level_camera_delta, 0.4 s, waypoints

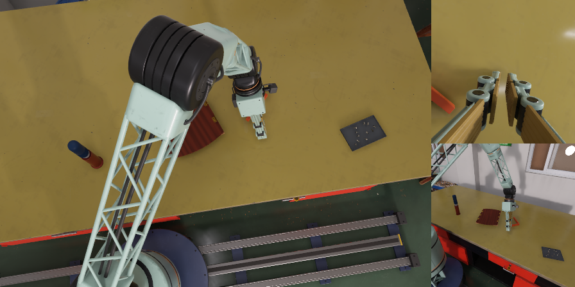R 160 1182 412, 27 91 -31, -1 -32 -95, 11. Base. Camera 1235, -1 95 30, 100 1 0

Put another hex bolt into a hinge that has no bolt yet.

R662500509488520456500 B500500500
